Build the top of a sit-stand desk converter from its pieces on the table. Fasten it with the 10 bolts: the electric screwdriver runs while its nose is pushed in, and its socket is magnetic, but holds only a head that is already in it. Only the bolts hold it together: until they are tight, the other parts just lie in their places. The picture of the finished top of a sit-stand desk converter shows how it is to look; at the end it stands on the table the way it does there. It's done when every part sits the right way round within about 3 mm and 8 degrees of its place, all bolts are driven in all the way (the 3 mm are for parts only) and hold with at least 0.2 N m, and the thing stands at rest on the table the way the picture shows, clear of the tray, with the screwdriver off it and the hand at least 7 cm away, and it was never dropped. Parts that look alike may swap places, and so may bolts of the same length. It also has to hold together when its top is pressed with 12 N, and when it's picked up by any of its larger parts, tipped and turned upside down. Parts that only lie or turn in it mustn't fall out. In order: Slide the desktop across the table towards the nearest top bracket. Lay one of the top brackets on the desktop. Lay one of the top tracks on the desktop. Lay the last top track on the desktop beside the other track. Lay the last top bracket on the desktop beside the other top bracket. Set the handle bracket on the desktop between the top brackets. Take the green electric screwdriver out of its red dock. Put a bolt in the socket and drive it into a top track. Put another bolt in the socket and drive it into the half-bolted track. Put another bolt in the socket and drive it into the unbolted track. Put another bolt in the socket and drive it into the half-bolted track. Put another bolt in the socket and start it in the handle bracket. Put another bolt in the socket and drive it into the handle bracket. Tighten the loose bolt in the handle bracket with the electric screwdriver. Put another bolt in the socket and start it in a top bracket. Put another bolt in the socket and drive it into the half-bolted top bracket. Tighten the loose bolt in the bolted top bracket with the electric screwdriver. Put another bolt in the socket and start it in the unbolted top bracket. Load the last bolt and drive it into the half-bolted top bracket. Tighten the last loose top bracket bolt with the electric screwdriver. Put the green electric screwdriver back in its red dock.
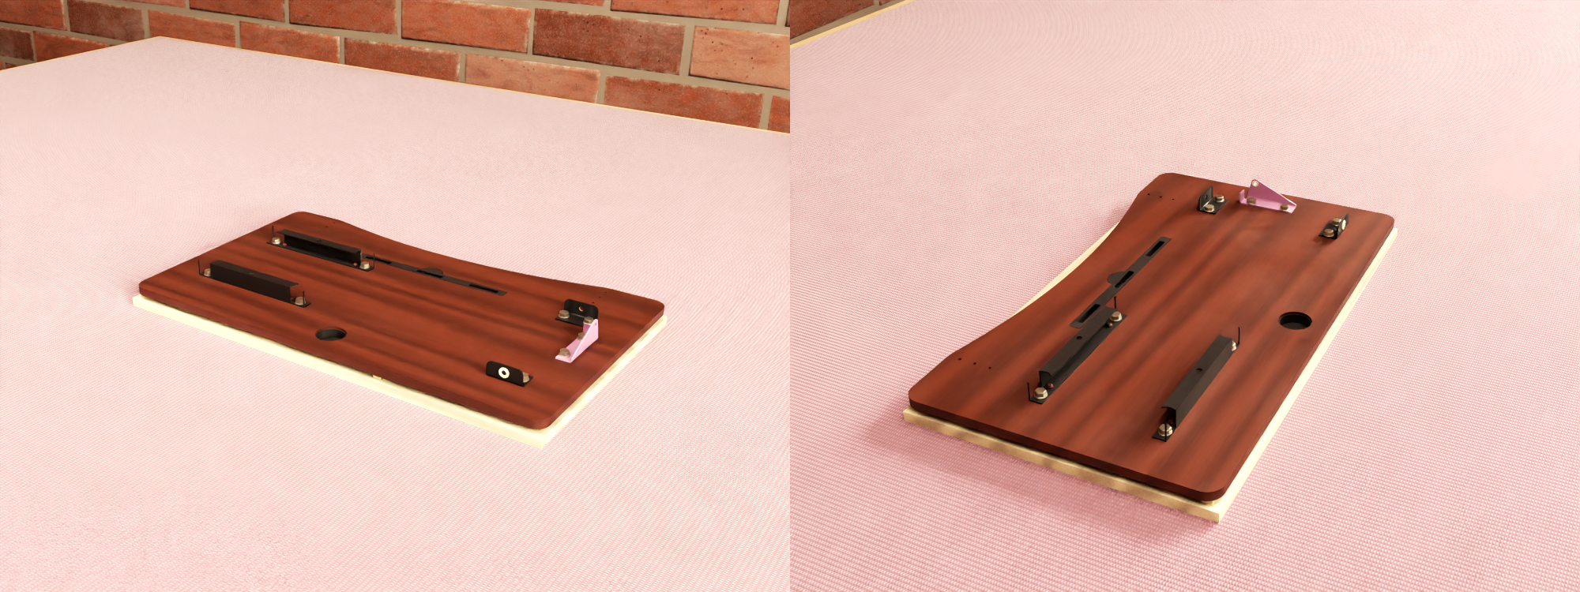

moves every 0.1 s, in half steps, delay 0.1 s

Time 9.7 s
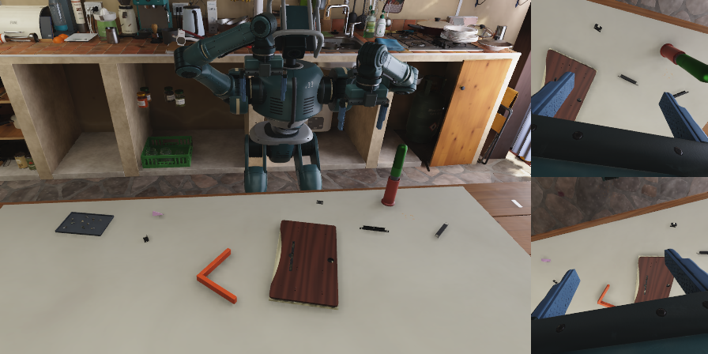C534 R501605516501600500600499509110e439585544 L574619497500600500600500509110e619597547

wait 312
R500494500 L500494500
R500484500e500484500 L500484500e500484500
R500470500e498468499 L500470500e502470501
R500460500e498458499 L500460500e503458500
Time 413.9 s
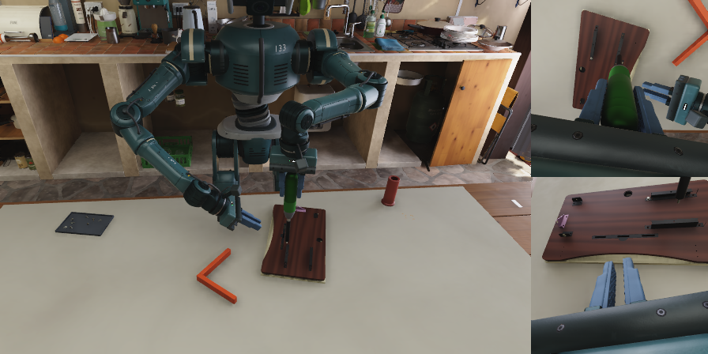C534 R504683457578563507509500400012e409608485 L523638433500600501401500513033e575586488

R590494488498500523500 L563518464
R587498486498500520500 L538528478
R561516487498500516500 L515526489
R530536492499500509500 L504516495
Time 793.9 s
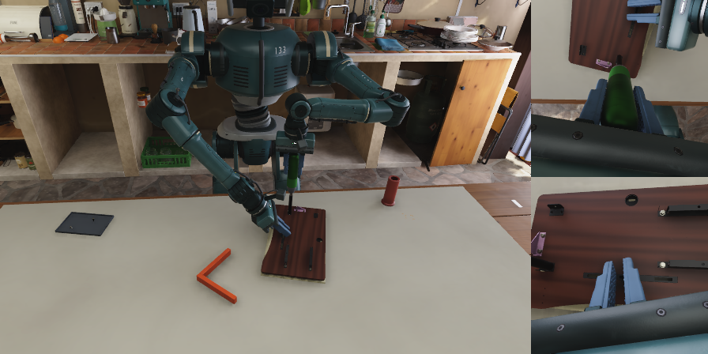C534 R521691459565576505508500400012e435597475 L524651483500600500401500512033e597605501

L499502504
L496502502
L494502501
L496500499
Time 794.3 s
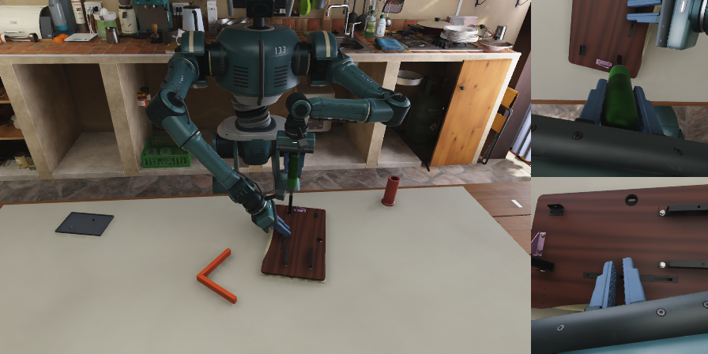C534 R521691459565576505508500400012e435597475 L524651484500600499401500512033e596605501

L500500497
hold
L503500500
hold
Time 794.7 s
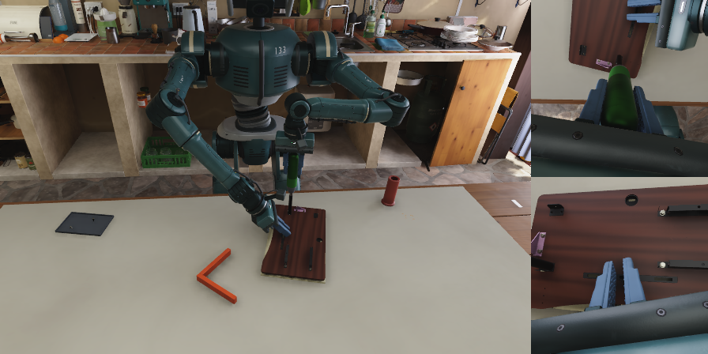C534 R521691459565576505508500400012e435597475 L524651483500600500401500512033e597605501

L502500501
hold
L499500502
hold
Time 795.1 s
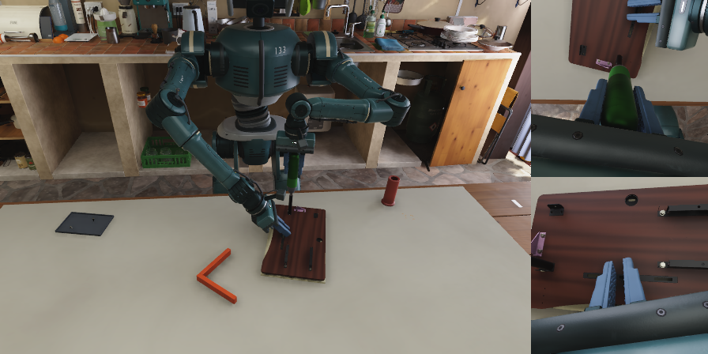C534 R521691459565576505508500400012e435597475 L524651483500600500401500512033e597605501

hold
hold
hold
Le496524505
hold
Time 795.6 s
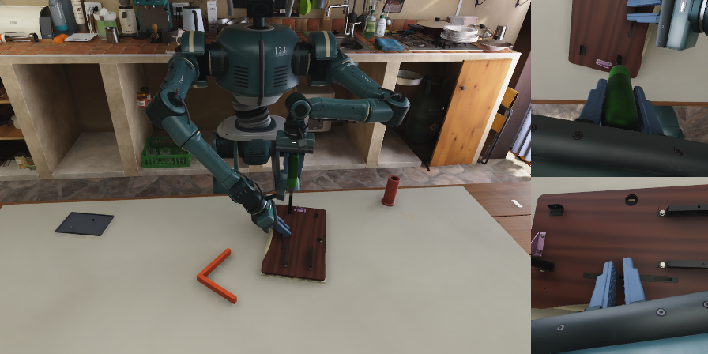C534 R521691459565576505508500400012e435597475 L524651483500600499401500512033e597605501

hold
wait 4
L500504500
L500506500
L500508500
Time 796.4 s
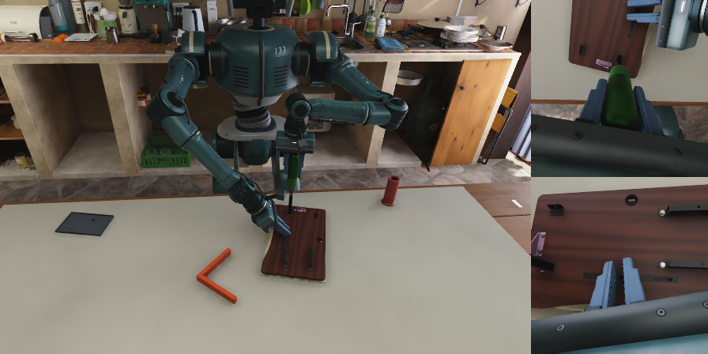C534 R521691459565576505508500400012e435597475 L524651483500600499401500512033e596608502

L500508500
L500508500
L500508500
L499508502
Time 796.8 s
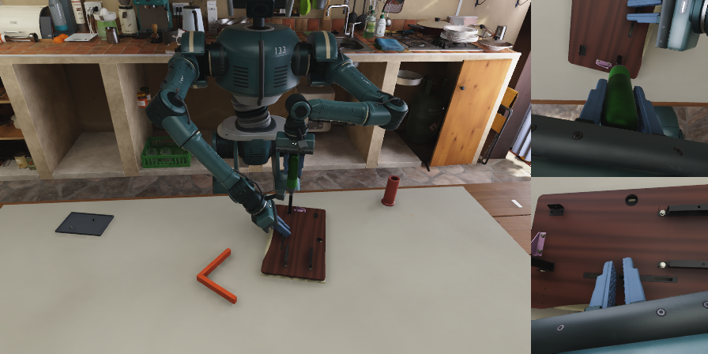C534 R521691459565576505508500400012e435597475 L524652483500600500401500512033e596608502

L499508502
L500510500
hold
hold
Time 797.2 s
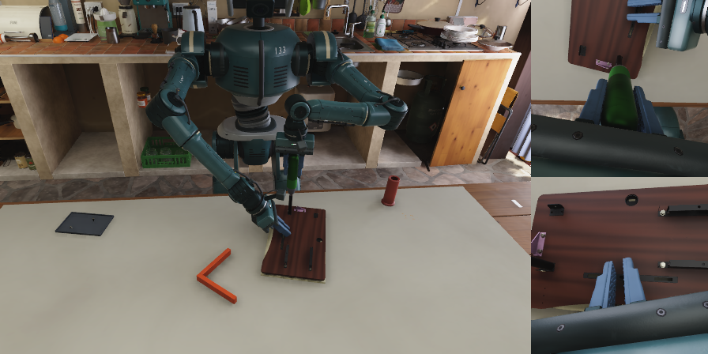C534 R521691459565576505508500400012e435597475 L524652483500600500401500512033e596608502

hold
L502508501
L502510501
hold
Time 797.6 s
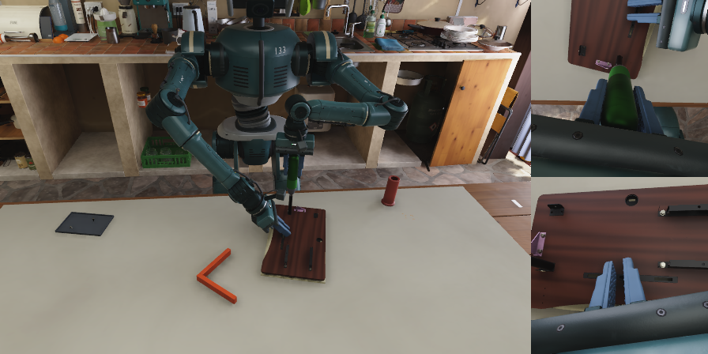C534 R521691459565576505508500400012e435597475 L524652483500600499401500512033e596608502

hold
hold
hold
L500510500
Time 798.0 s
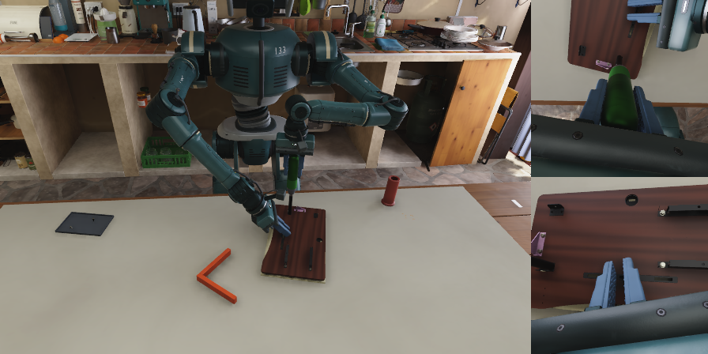C534 R521691459565576505508499400012e435597475 L524652483500600499401500512033e596608502

hold
hold
hold
hold
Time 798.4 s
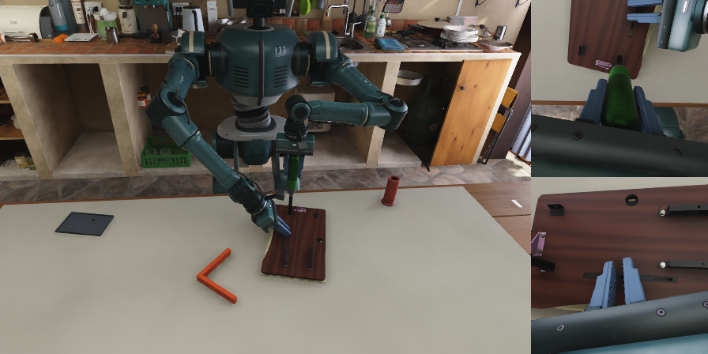C534 R521691459565576505508499400012e435597475 L524653483500600500401500512033e596608502

hold
L499510502
hold
hold
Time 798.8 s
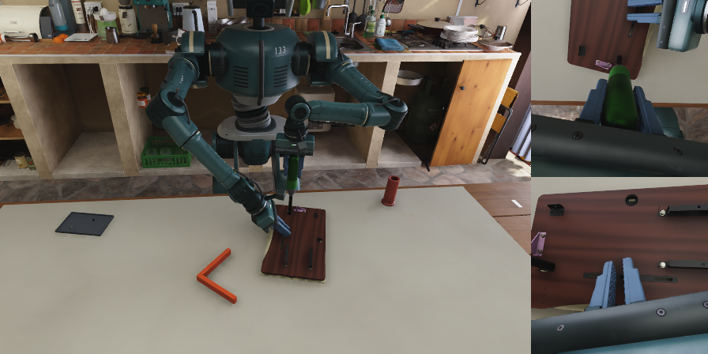C534 R521691459565576505508499400012e435597475 L524653483500600499401500512033e596608502

hold
hold
hold
hold
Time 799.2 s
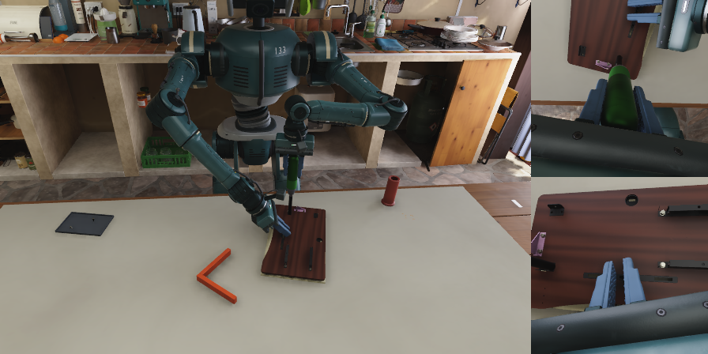C534 R521691459565576505508499400012e435597475 L524653483500600499401500512033e596608502

hold
hold
Le497528510
hold
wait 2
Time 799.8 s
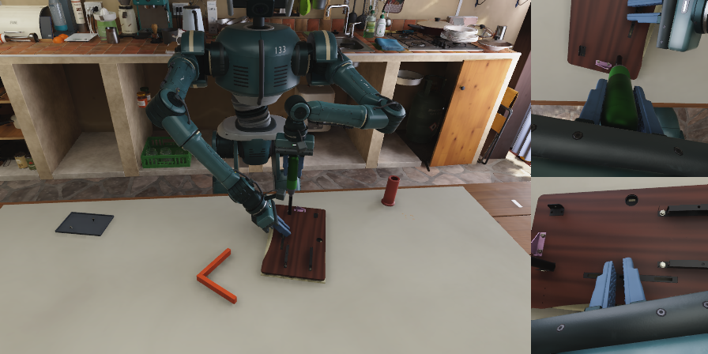C534 R521691459565576505508499400012e435597475 L524653483500600499401500512033e595611503

hold
hold
hold
R500502500 L500504500
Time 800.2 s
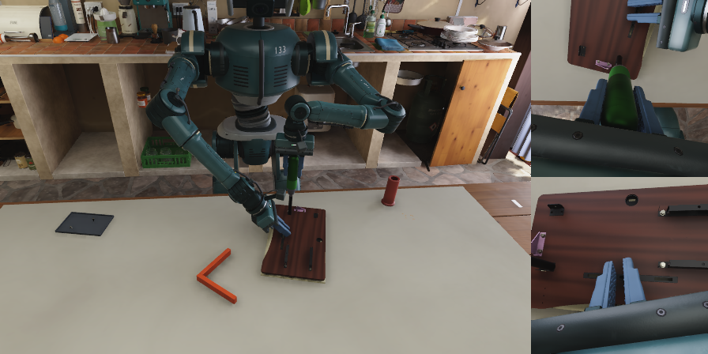C534 R521691459565576505508500400012e435597475 L524653483500600499401500512033e595611503

R500504500 L500498500e504488498
L500492500
L500488500e506478495
L501478498
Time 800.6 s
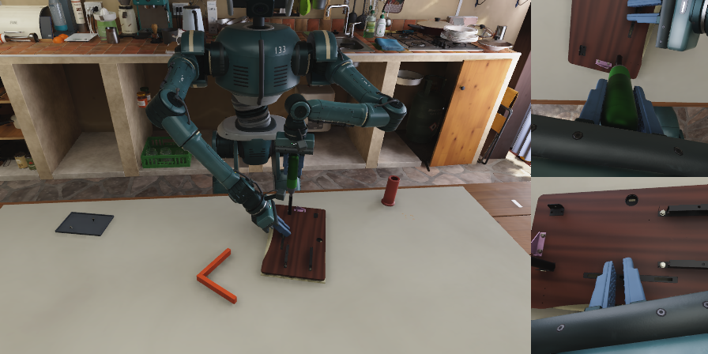C534 R521691459565576505508500400012e435597475 L524652483500600499401500512033e596609502

L500466497
L498472506e502480494
L500484517
L501494523e507482500
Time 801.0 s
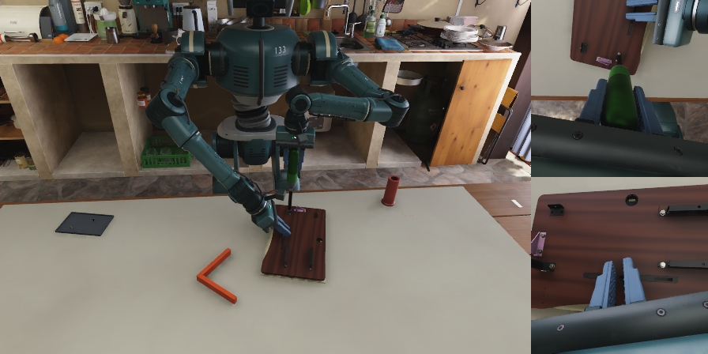C534 R521691459565576505508500400012e435597475 L524646485500600500401500512033e596605501

L499498522
L499500514e506488499
hold
hold
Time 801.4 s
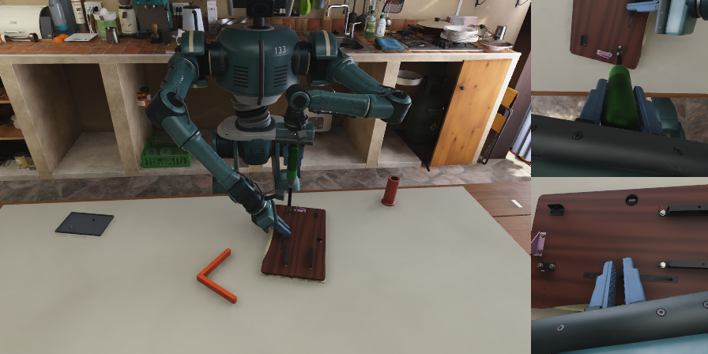C534 R521691459565576505508500400012e435597475 L524646488500600500401500512033e597602501

hold
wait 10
L501500498
L502504497
L503508500
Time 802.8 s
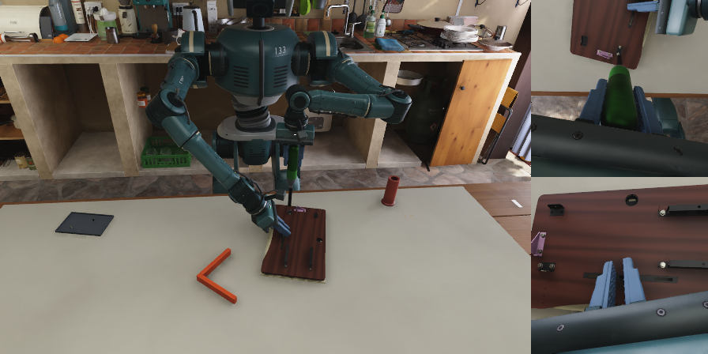C534 R521691459565576505508500400012e435597475 L524647488500600500401500512033e598602501

L502510501
L502510501
L500510500
L501510498
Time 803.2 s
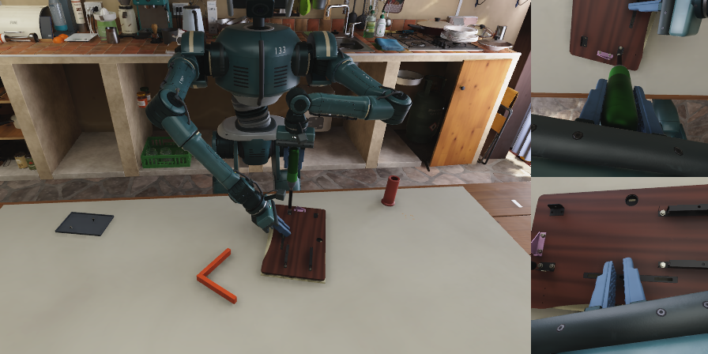C534 R521691459565576505508500400012e435597475 L525649488500600500401500512033e598603501

L501508498
R500500500 L500498500
hold
hold
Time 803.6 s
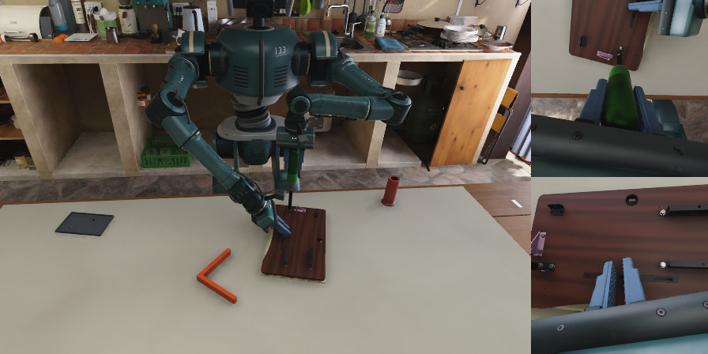C534 R521691459565576505508500400012e435597475 L524650488500600500401500512033e598604502

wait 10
L501496498
L504494498
hold
L503496500
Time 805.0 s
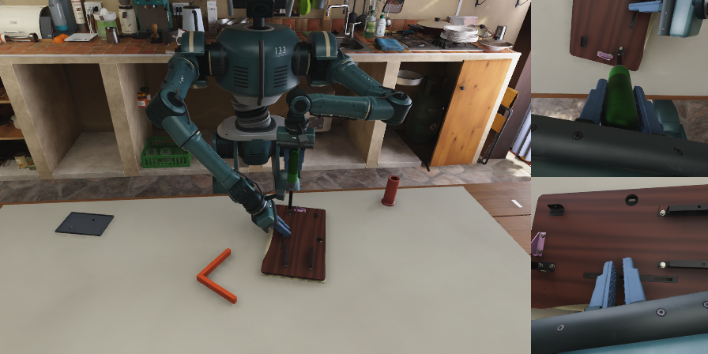C534 R521691459565576505508500400012e435597475 L525649488500600500401500512033e598603502

hold
hold
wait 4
L500500500
L500502500
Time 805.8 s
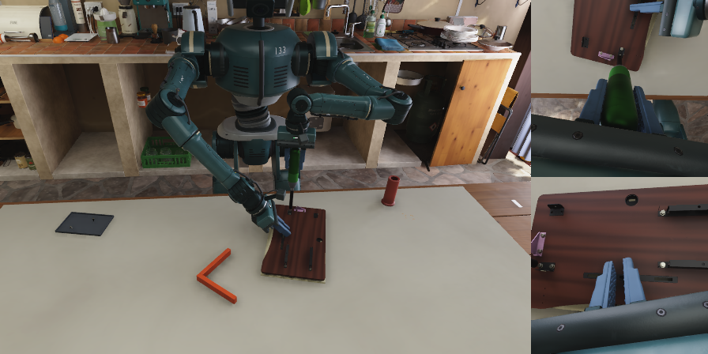C534 R521691459565576505508500400012e435597475 L525649488500600500401500512033e598603502

L502504501
L502504501
L500502503
L500502500
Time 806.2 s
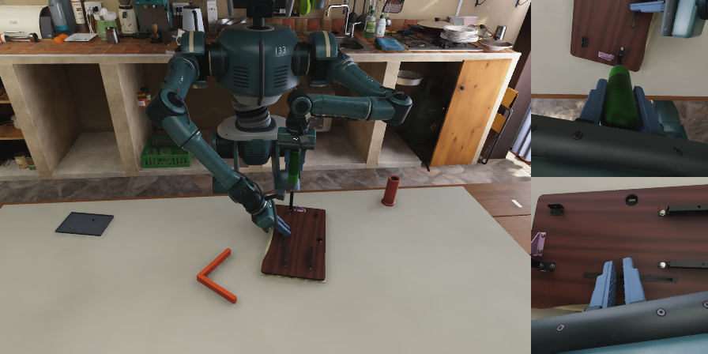C534 R521691459565576505508500400012e435597475 L525650488500600500401500512033e599604502

L500502500
L500504500
hold
L500498500
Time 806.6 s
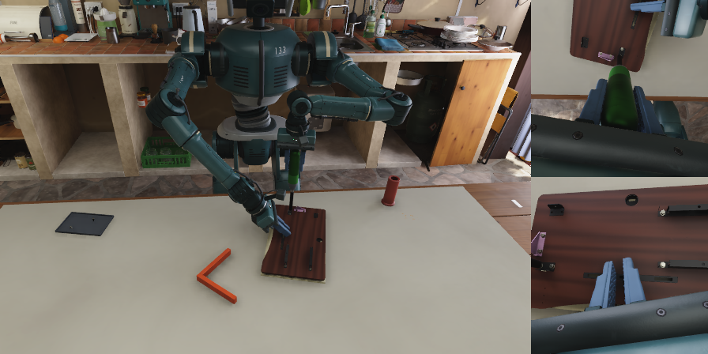C534 R521691459565576505508500400012e435597475 L525651488500600500401500512033e599604502

hold
hold
hold
hold
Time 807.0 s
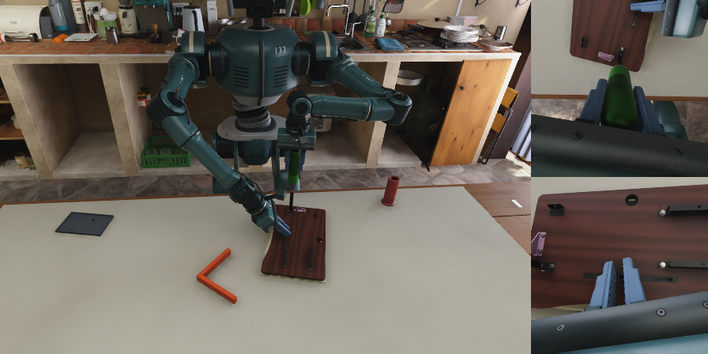C534 R521691459565576505508500400012e435597475 L525651488500600500401500512033e599604502

hold
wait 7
L498500499
L497500498
L497502498
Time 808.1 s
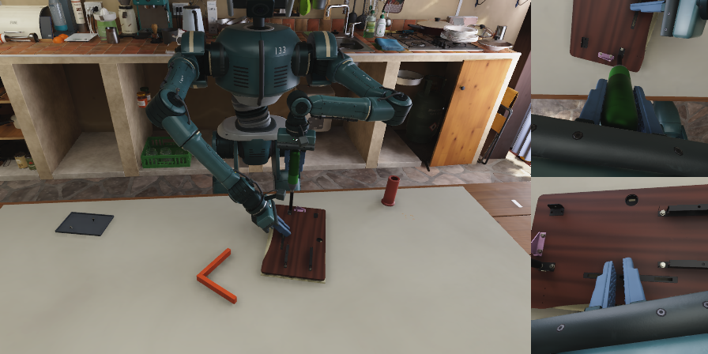C534 R521691459565576505508500400012e435597475 L525651488500600500401500512033e599604502

L500502497
L503500500
L504500501
L502500504
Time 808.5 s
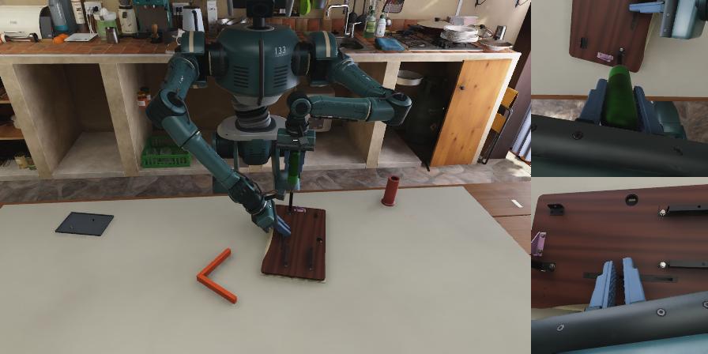C534 R521691459565576505508500400012e435597475 L525651487500600500401500512033e598604502

L499502504
hold
L497500500
hold
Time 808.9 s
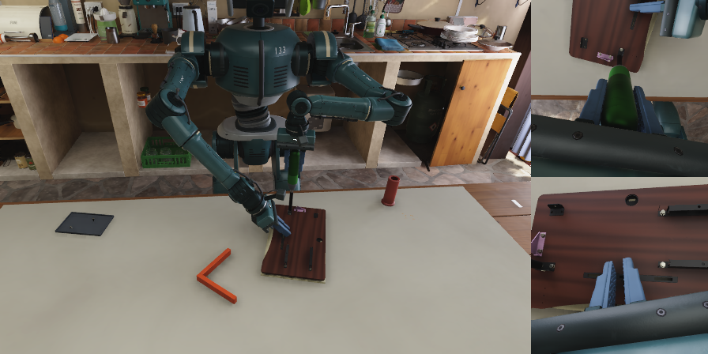C534 R521691459565576505508500400012e435597475 L525651488500600499401500512033e599604502

L498502499
L500500497
L501500498
L503500500
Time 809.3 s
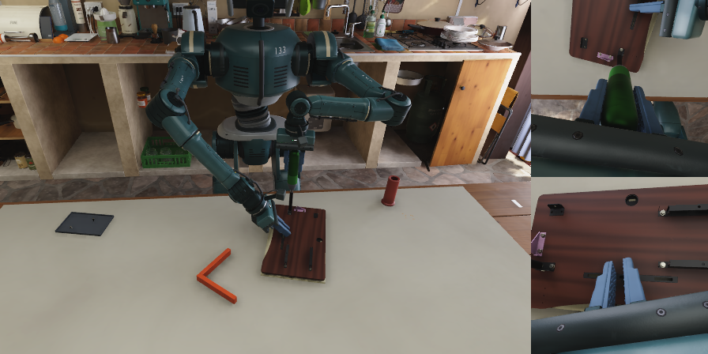C534 R521691459565576505508500400012e435597475 L525651487500600500401500512033e598604502

hold
L502500501
hold
hold
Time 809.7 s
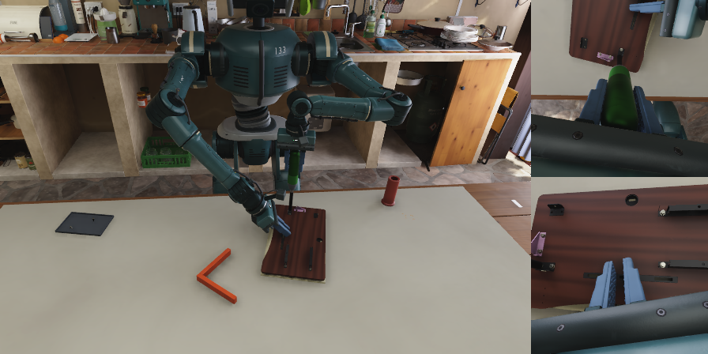C534 R521691459565576505508500400012e435597475 L525651487500600500401500512033e599604502

L500500500
hold
hold
Le494528505
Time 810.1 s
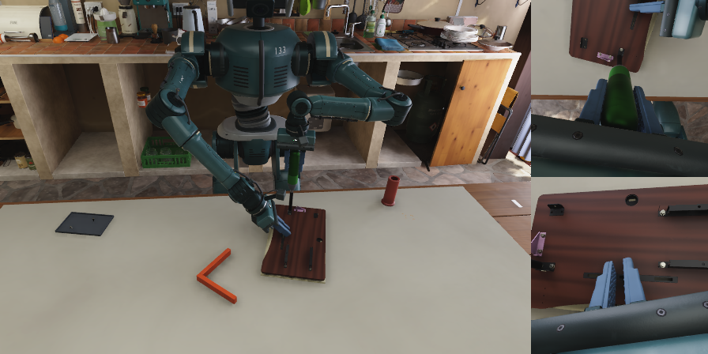C534 R521691459565576505508500400012e435597475 L525651487500600500401500512033e599604502

hold
hold
hold
hold
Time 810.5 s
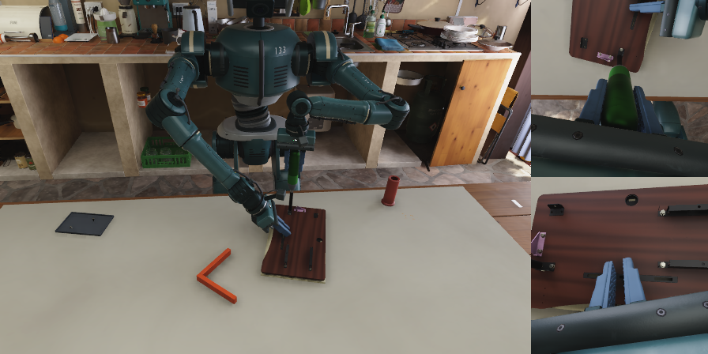C534 R521691459565576505508500400012e435597475 L525651487500600500401500512033e598608503

hold
hold
L500502500
L500504500
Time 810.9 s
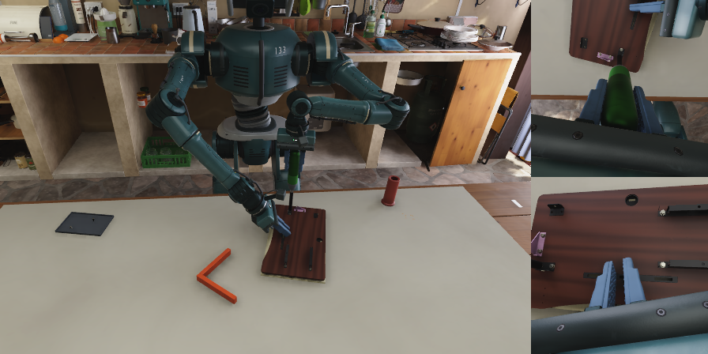C534 R521691459565576505508500400012e435597475 L525651487500600500401500512033e598608503

L500508500
hold
L500508500
hold
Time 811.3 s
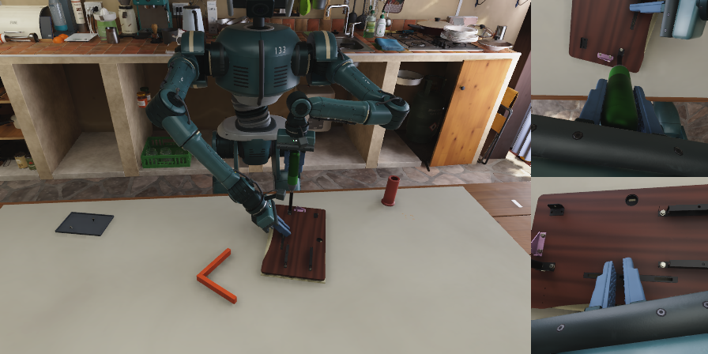C534 R521691459565576505508500400012e435597475 L525651487500600500401500512033e598608503

L500508500
hold
L500508500
hold
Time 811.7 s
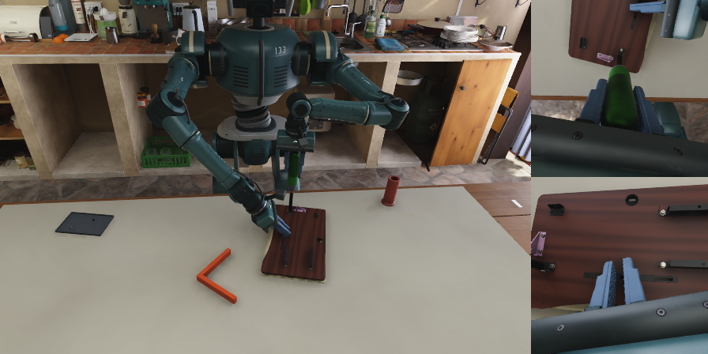C534 R521691459565576505508500400012e435597475 L525652487500600500401500512033e598608503

L502508501
hold
L500508500
L500510500
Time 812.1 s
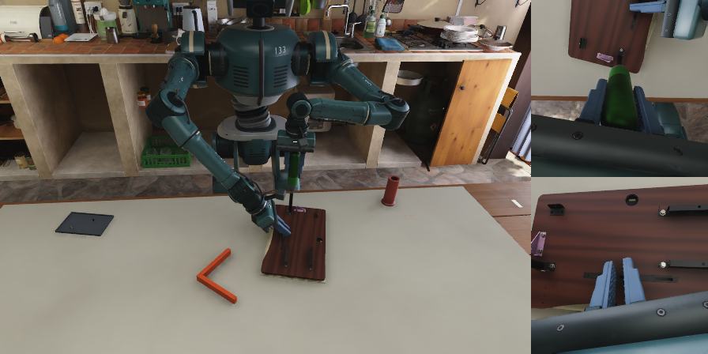C534 R521691459565576505508500400012e435597475 L525652487500600500401500512033e598609503

hold
hold
hold
L500508500
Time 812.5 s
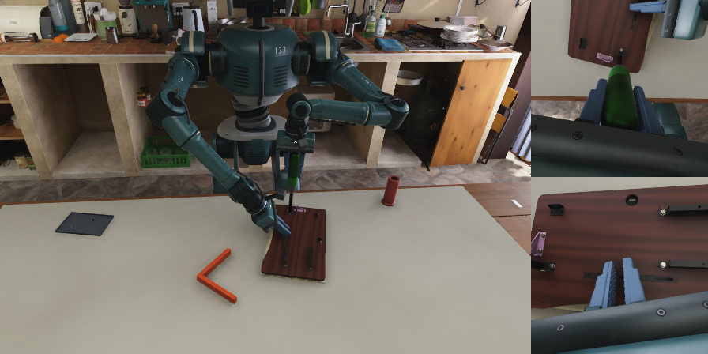C534 R521691459565576505508499400012e435597475 L525653487500600500401500512033e598609503

L500510500
hold
L502510501
hold
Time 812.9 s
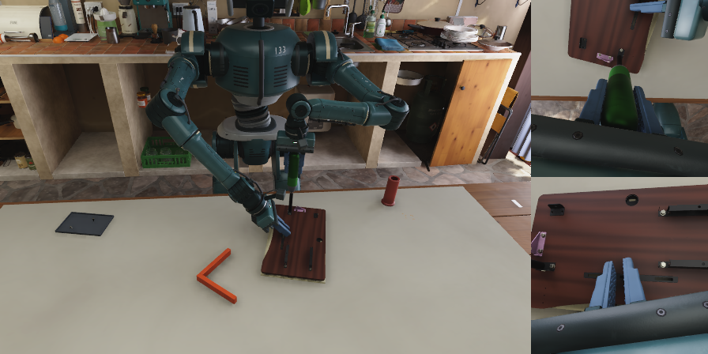C534 R521691459565576505508499400012e435597475 L525653487500600500401500512033e598609503

hold
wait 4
Le494528508
hold
hold
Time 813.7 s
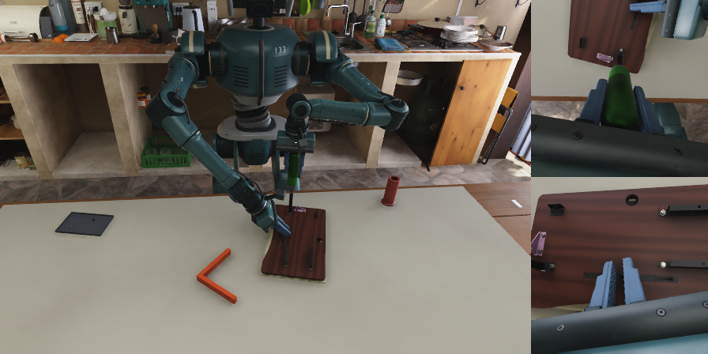C534 R521691459565576505508499400012e435597475 L525653488500600500401500512033e597612504

hold
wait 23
L500508500
R500504500 L502504501e501494498
R498506499 L502496501
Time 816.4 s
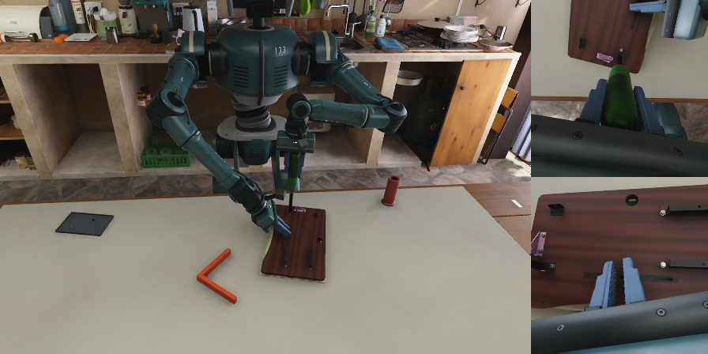C534 R521691459565576505508499400012e435597475 L525653487500600500401500512033e597612504

L502490501e504480495
L502486501e503474492
L500478500
L499470502
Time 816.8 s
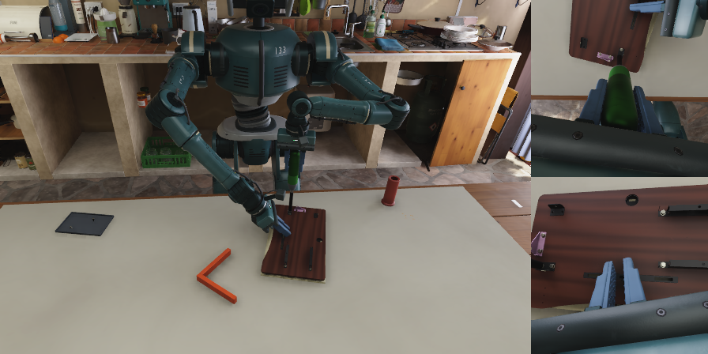C534 R521691459565576505508500400012e435597475 L525650488500600500401500512033e598608503

L497462500e498468489
R500502500 L496456502e501452486
R500486500 L497460500
R502466501 L497472500
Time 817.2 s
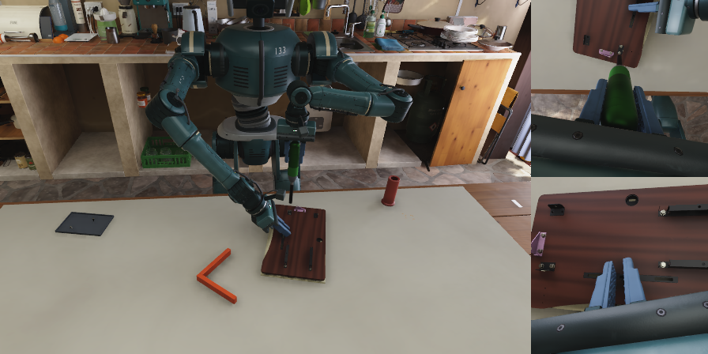C534 R521690459565576505508500400012e435596475 L525642488500600500401500512033e598600500

R500452500 L499484502
R491450499503504502500 L499494502
R461464499515518506500
R431480500527534510500
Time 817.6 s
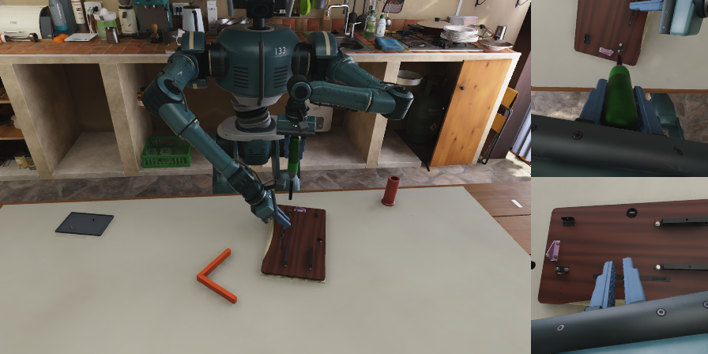C534 R520681459564577505506502400012e434588475 L524640488500600500401500512033e597599500

R411494500535546513500
R404500500538552515500
R400504502537554517500
R397506502537554517500e448474514
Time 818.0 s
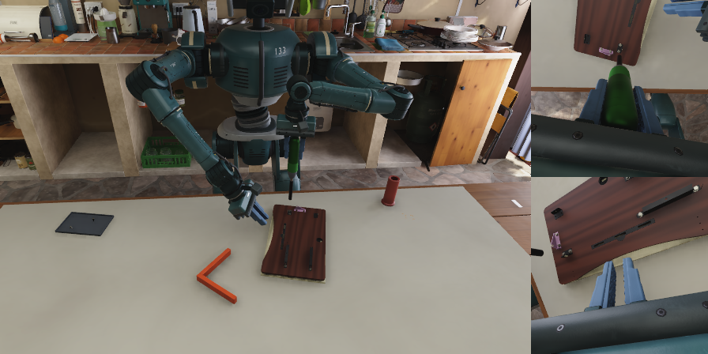C534 R498680459557582504465528411012e424576477 L524640488500600500401500512033e597599500

R397506502535554516500e429492520
R397506502534556515500e422500525
R396506504533558516500e421502531
R396506504533558516500e421504537
